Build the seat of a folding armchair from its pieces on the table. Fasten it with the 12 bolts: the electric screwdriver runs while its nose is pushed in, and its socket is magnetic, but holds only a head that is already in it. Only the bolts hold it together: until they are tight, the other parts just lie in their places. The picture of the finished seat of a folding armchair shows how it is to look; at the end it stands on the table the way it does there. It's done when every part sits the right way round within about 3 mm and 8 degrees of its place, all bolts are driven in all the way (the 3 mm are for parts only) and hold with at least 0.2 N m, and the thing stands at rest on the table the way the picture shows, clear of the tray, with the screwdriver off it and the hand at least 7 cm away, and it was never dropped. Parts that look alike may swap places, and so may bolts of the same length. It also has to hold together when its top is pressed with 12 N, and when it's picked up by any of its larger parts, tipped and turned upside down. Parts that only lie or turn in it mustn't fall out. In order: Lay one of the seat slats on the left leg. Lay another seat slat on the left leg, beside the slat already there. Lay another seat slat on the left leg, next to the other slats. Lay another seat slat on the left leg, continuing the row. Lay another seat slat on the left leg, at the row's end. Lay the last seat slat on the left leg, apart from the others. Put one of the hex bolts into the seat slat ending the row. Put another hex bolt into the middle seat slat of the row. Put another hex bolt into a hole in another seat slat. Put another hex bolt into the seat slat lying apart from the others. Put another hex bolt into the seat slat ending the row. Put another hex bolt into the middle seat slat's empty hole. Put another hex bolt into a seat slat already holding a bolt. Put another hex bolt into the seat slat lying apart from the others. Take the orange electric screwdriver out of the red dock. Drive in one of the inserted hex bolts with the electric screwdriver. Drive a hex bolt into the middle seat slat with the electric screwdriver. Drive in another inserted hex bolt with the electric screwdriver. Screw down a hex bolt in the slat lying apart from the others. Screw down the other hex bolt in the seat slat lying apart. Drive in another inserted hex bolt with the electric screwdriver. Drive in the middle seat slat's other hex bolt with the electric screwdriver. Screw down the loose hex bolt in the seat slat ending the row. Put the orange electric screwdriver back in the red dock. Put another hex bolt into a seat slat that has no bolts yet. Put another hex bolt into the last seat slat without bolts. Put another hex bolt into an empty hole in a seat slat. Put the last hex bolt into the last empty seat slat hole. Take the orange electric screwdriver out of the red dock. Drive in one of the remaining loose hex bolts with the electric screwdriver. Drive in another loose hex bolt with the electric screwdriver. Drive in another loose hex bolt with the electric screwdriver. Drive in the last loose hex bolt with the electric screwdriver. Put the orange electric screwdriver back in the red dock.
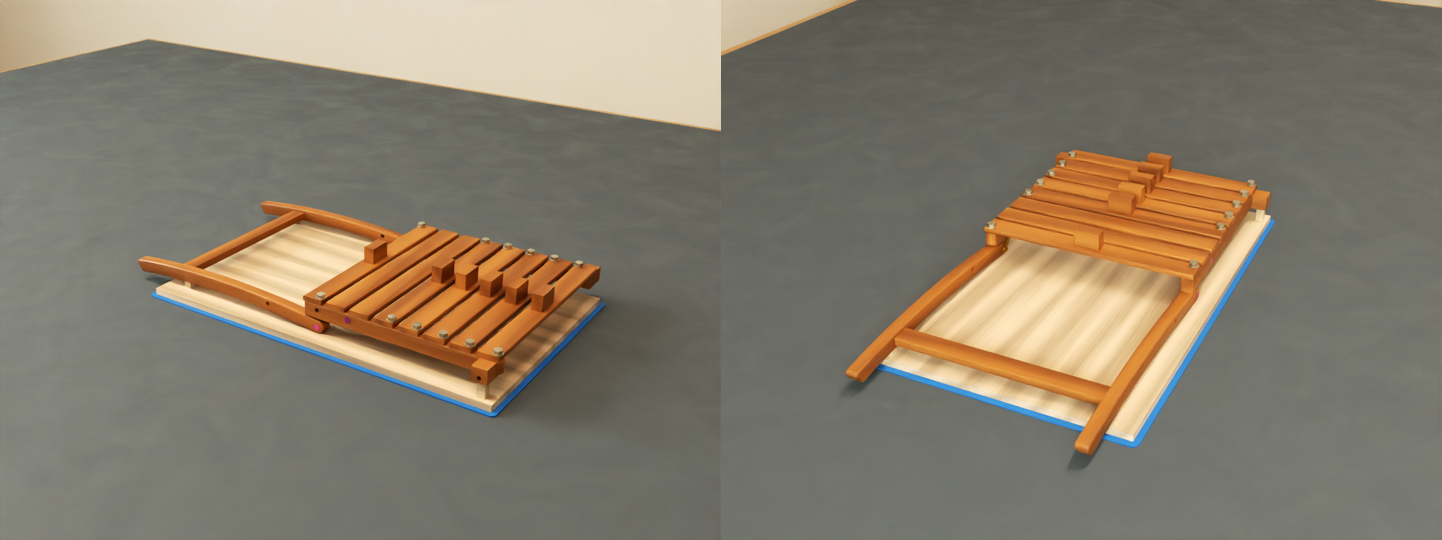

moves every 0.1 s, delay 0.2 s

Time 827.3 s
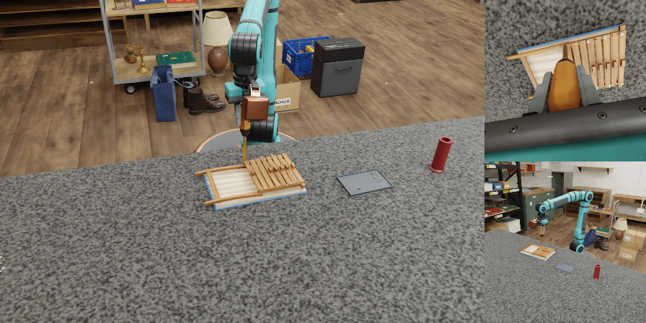C536 R506672532500600500596500527031

hold
hold
hold
R501502501
